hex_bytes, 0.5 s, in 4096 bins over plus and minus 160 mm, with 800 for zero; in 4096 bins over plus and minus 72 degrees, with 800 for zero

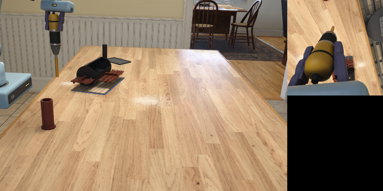R -315 170 1135, -6 97 -25, -98 0 22, 36. Base. Camera 488, 1 34 94, 100 -3 0

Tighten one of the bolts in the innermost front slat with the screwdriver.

2868E96E1878809651FFC800800800
